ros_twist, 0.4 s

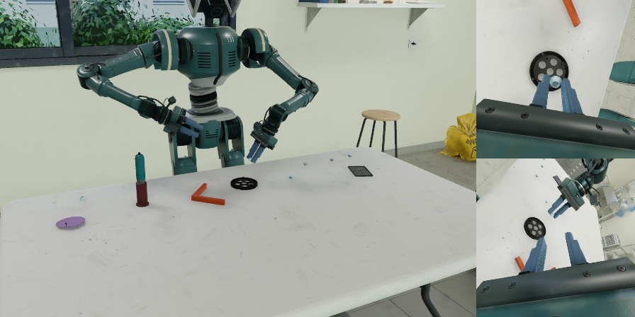R 358 -182 998, 25 86 -45, 57 24 78, 34. L 417 26 877, -12 -48 -87, -98 -10 19, 21. Base. Camera 1934 -759 1491, -85 40 -34, 43 90 1

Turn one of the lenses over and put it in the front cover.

right_twist: {linear: {x: -0.031, y: -0.222, z: -0.066}, angular: {x: -0.46, y: 0.39, z: -0.20}}
right_gripper: {position: 0.034}
left_twist: {linear: {x: 0.022, y: -0.008, z: -0.144}, angular: {x: 0.97, y: -0.19, z: 0.15}}
left_gripper: {position: 0.019}
cmd_vel: {linear: {x: 0.000, y: 0.000}, angular: {z: 0.000}}
